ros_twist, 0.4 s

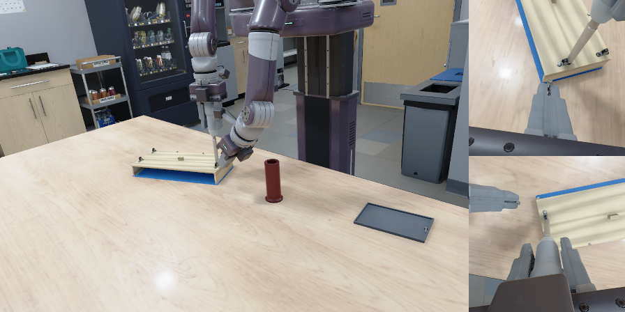R 429 5 177, 2 0 -100, 42 -91 1, 36. L 461 81 86, 0 -68 -74, -100 0 0, 2. Base. Camera 1031 804 487, -59 -70 -39, -73 67 -10

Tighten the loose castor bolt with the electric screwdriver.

right_twist: {linear: {x: -0.001, y: 0.002, z: -0.004}, angular: {x: -0.01, y: -0.01, z: 0.41}}
right_gripper: {position: 0.000}
left_twist: {linear: {x: 0.000, y: 0.000, z: 0.000}, angular: {x: 0.00, y: 0.00, z: 0.00}}
left_gripper: {position: 0.000}
cmd_vel: {linear: {x: 0.000, y: 0.000}, angular: {z: 0.000}}
